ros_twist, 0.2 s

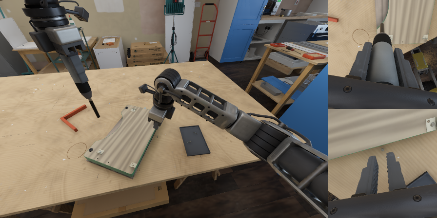R 457 55 94, 10 18 -98, 95 -30 4, 15. L 432 267 310, 1 -1 -100, -51 -86 0, 32. Base. Head 4 42. Camera 124 6 478, 74 5 -67, 7 -100 0

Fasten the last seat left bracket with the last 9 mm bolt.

right_twist: {linear: {x: -0.001, y: -0.001, z: -0.002}, angular: {x: -0.61, y: 0.34, z: 0.14}}
right_gripper: {position: 0.015}
left_twist: {linear: {x: 0.000, y: 0.000, z: 0.000}, angular: {x: 0.00, y: 0.00, z: 0.00}}
left_gripper: {position: 0.000}
cmd_vel: {linear: {x: 0.000, y: 0.000}, angular: {z: 0.00}}
head: {pan: 0.00, tilt: 0.00}
